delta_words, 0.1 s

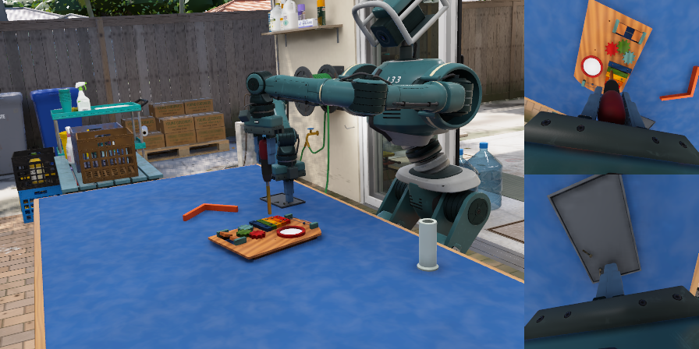R 58 498 1718, 0 100 0, 90 0 43, 0. L -10 298 1435, 0 100 1, -68 -1 73, 34. Base. Camera 520, -2 23 97, 100 7 0

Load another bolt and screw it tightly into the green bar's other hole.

R left 3 tipaway 0 L up 1 close 34
